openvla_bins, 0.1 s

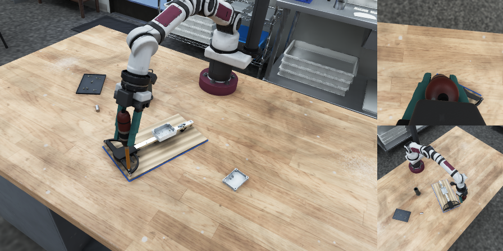R -165 32 728, -25 89 38, -86 -38 33, 32. Camera 1448, 8 -75 -66

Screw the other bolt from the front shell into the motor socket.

128 127 127 128 128 128 0
